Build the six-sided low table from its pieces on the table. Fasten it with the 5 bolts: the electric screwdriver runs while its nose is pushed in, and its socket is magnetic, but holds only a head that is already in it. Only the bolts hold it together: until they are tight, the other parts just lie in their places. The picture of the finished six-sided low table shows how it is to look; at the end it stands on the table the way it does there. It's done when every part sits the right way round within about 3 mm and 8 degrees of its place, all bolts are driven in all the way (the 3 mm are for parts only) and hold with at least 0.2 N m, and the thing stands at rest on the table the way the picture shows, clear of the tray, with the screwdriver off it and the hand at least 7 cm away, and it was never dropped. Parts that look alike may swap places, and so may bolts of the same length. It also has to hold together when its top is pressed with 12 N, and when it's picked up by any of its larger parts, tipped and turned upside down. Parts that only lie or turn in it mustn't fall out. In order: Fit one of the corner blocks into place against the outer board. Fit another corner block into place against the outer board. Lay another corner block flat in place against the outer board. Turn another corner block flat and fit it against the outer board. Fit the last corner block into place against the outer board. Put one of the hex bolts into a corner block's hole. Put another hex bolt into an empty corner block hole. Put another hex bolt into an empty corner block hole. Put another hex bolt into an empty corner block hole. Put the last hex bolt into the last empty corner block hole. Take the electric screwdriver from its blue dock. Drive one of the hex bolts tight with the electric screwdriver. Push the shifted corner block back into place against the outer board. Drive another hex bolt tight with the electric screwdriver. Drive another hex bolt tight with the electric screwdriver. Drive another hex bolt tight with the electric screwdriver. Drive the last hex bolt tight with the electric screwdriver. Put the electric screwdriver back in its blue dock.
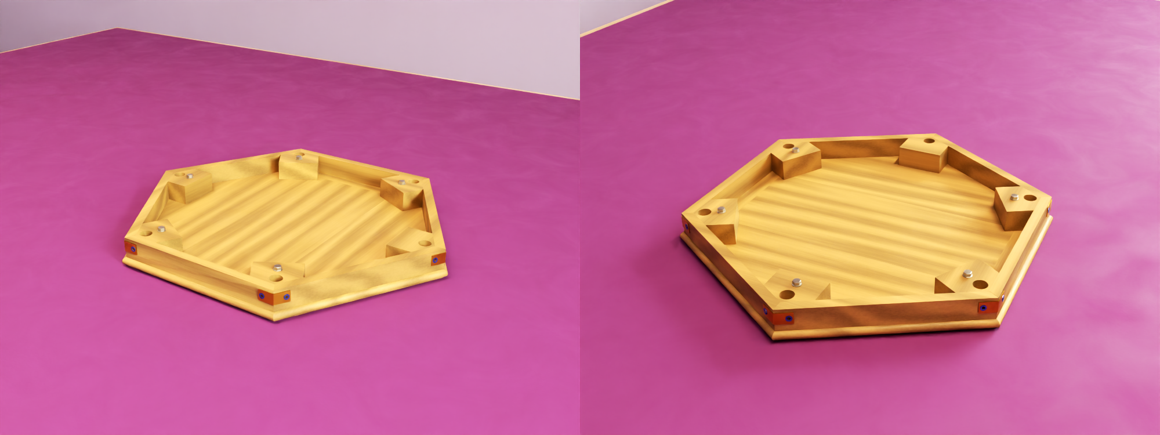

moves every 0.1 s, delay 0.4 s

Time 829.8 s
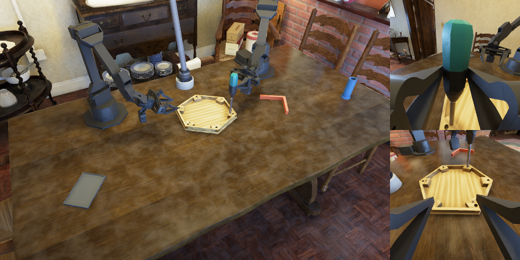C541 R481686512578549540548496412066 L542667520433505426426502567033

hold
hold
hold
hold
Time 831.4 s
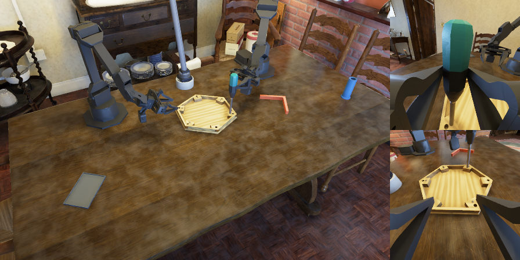C541 R481686512578549540548496412066 L542667520433505426426502567033

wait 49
L503505500502500500500
L506498499500500504500
L511493498500500509500
L517494498501501513500
L520496498502501516500
L523498498502501518500
L524499498503501519500
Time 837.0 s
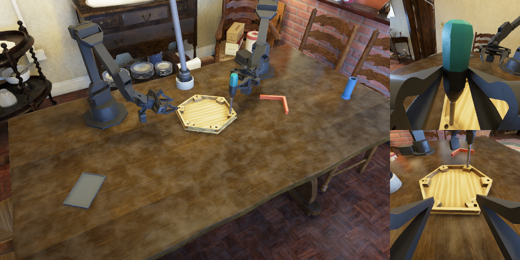C541 R481685512578549540548496412066 L543667520433504426426501567033

L525499497503501519500
L525500496503500519500
L525500495503500520500
L522493496501500518500
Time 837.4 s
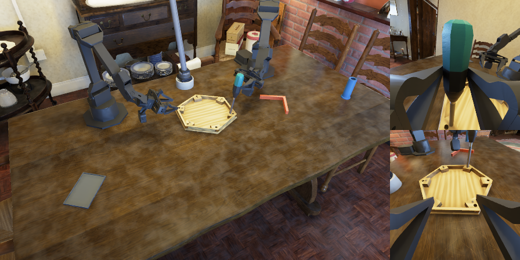C541 R481685512578549540548496412066 L548667519432496427428488568033

L517480497498500514500
L511471498495500508500
L507470498
L504471498
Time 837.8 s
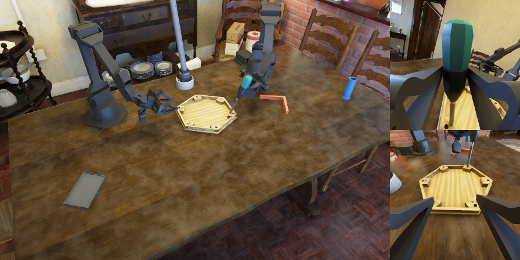C541 R481685512578549540548496412066 L555668518433487427432472568033

hold
hold
hold
hold
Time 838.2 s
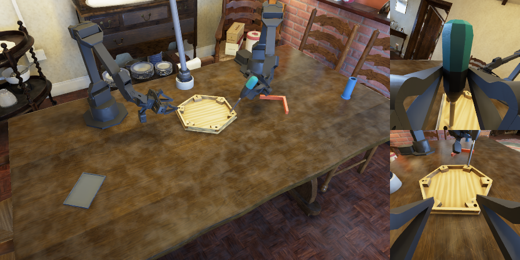C541 R481685512578549540548496412066 L558668517434483427434465567033

L502471499
hold
hold
hold
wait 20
